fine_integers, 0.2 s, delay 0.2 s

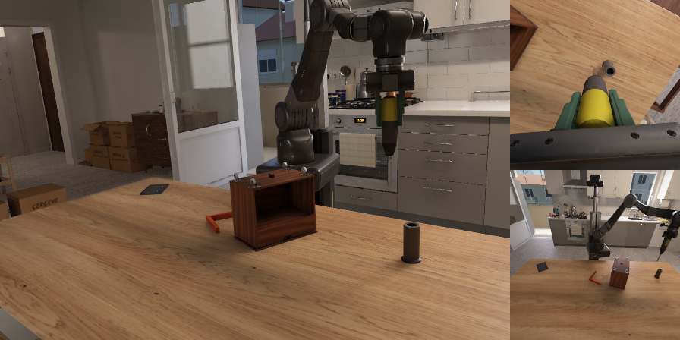R 514 442 353, 0 0 -100, -23 97 0, 38. Base. Camera 1608 633 503, -86 -45 -23, -45 89 -7
51378,44158,35317,3563,-31186,-12,3770,0,0,0

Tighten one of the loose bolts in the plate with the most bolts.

47848,35721,38592,6711,-30577,-42,2770,-3,10,1
